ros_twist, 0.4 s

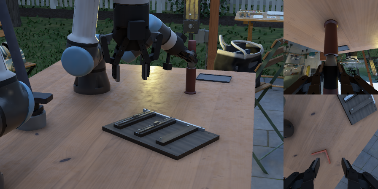R 431 -330 1062, -2 4 -100, 87 49 0, 55. L 452 472 902, 45 68 -57, -84 55 0, 31. Camera 687 -1263 1324, -23 92 -31, 97 24 0

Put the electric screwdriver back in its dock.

right_twist: {linear: {x: 0.000, y: 0.000, z: 0.000}, angular: {x: 0.00, y: 0.00, z: 0.00}}
right_gripper: {position: 0.055}
left_twist: {linear: {x: 0.004, y: 0.000, z: -0.023}, angular: {x: 0.00, y: 0.00, z: 0.00}}
left_gripper: {position: 0.010}
